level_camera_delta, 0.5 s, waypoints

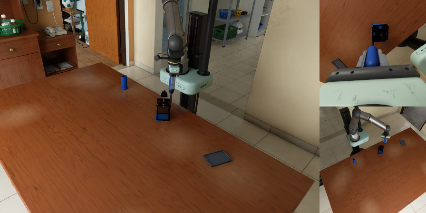R 90 615 1208, -1 100 0, -4 0 100, 31. Base. Camera 848, 2 53 85, 100 -4 0

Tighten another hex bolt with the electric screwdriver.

R500506500500500500490
